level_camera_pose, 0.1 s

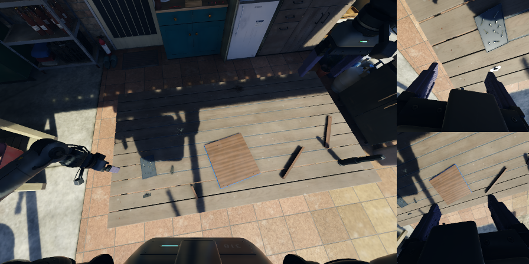R 374 312 325, 0 100 0, 100 0 0, 94. L -480 728 83, 5 100 -6, 93 -7 -36, 94. Base. Head 0 69. Camera 943, 0 93 36, 100 0 0
R594578331500600500600500500094 L380682271505600494593493464094 B500500500 E500500

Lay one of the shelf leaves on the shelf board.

L393693269505600491586491449094
